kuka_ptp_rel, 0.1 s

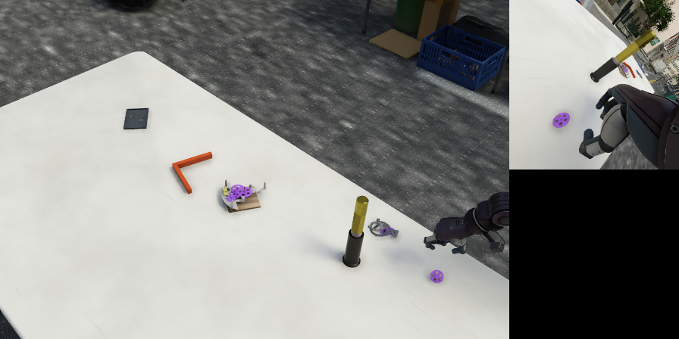R joints -1 13 62 93 0 -68 3, 239 -578 83, -8 -3 -100, 42 -91 0, 25, tips 13 13 90, 13 65 92, 5 37 62, -8 34 55, -18 33 50. Torso joints 770. Base. Camera 1250 -395 1164, -59 -46 -66, -61 79 1

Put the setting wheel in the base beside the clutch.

PTP_REL {A1 1.01, A2 -0.27, A3 -2.01, A4 -1.19, A5 -5.21, A6 0.41, A7 1.39}
GRIP(25.3)
